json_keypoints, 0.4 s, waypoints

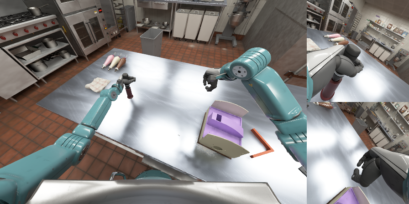R 518 -258 244, 0 0 -100, 100 0 0, 2, tips 18 34 106, 18 60 108, 6 44 74. L 696 141 148, 52 -80 -32, -84 -54 -1, 0, tips 15 -43 122, 21 -48 125, 5 -42 123. Base. Head 1 52. Camera 140 1 606, 62 1 -79, 1 -100 0
{"right": {"points": [517.4, -258.1, 364.2, 506.4, -258.3, 244.2, 528.9, -258.3, 244.2], "thumb": [17.7, 34.1, 106.4], "index": [18.1, 59.6, 107.8], "middle": [6.4, 43.6, 74.0]}, "left": {"points": [633.7, 236.0, 185.9, 687.2, 135.1, 147.7, 704.0, 145.9, 148.0], "thumb": [14.8, -43.1, 121.5], "index": [21.1, -48.1, 124.8], "middle": [4.6, -42.1, 122.6]}, "base": [0.0, 0.0, 0.000], "head": [0.011, 0.908]}

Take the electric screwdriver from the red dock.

{"right": {"points": [517.1, -258.0, 363.5, 506.2, -258.3, 243.5, 528.5, -258.3, 243.5], "thumb": [17.7, 34.9, 106.9], "index": [18.1, 59.2, 107.9], "middle": [6.3, 43.8, 73.4]}, "left": {"points": [634.9, 238.6, 245.2, 688.8, 138.2, 206.4, 705.6, 149.0, 206.7], "thumb": [20.9, -75.4, 102.9], "index": [17.1, -21.1, 108.8], "middle": [5.2, -33.4, 117.1]}, "head": [0.013, 0.907]}
